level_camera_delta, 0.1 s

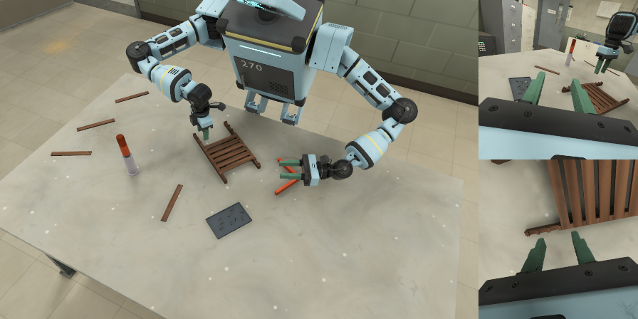R -152 1011 1003, -3 100 6, 49 7 -87, 46. L 157 952 759, -100 0 1, 1 0 100, 46. Base. Camera 1118, 0 76 65, 100 0 0

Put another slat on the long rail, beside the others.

R453501514499501500500 L500500500500500500500
